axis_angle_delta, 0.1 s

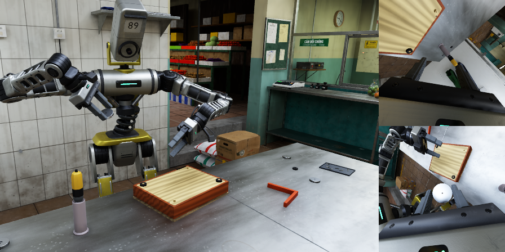R 441 -174 376, -9 66 -74, 71 -48 -51, 47. L 492 55 224, 19 -79 -59, 64 -35 69, 73. Base. Camera 1467 -370 587, -86 44 -25, 45 89 2

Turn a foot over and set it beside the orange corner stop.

right position: -0.1 2.0 0.4; rotation: 0.86 0.17 0.48 16.5; gripper: 3.7
left position: 0.0 -0.8 0.6; rotation: -0.63 0.74 0.23 3.8
base: 0.0 0.0 0.0
